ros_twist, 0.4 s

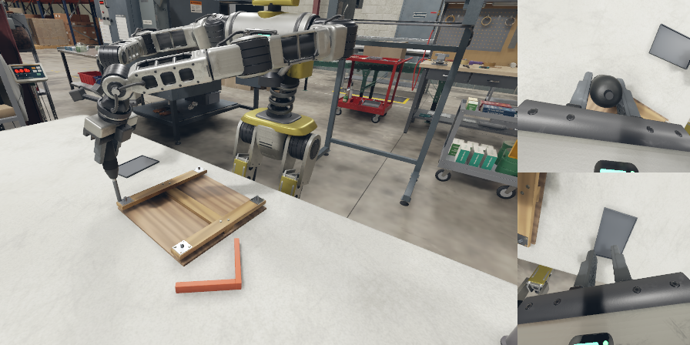R 410 -311 172, 0 0 -100, 58 -82 0, 24. L 566 -146 174, 11 -42 -90, -97 -26 0, 36. Base. Camera 857 522 481, -73 -49 -48, -58 82 4

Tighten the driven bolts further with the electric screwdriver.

right_twist: {linear: {x: 0.000, y: 0.000, z: 0.000}, angular: {x: 0.00, y: 0.00, z: 0.00}}
right_gripper: {position: 0.024}
left_twist: {linear: {x: 0.000, y: 0.000, z: 0.000}, angular: {x: 0.00, y: 0.00, z: 0.00}}
left_gripper: {position: 0.026}
cmd_vel: {linear: {x: 0.000, y: 0.000}, angular: {z: 0.000}}
